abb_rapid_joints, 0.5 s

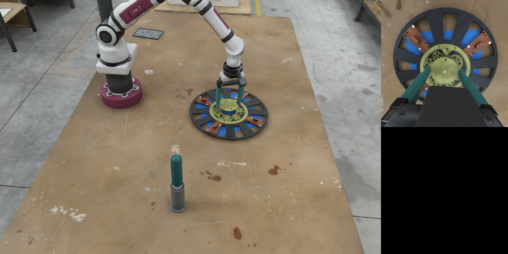R joints 7 46 91 -13 50 -129, 441 -57 806, -1 1 -100, 95 31 -1, 74. Camera 385 -996 1563, -7 72 -69, 100 10 0
MoveAbsJ [7.5,46.3,91.5,-12.7,50.0,-128.9], vmax, fine, tool0;
g_MoveTo 73.6;

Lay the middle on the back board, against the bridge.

MoveAbsJ [7.9,48.2,90.6,-12.8,48.3,-129.5], vmax, fine, tool0;
g_MoveTo 63.7;
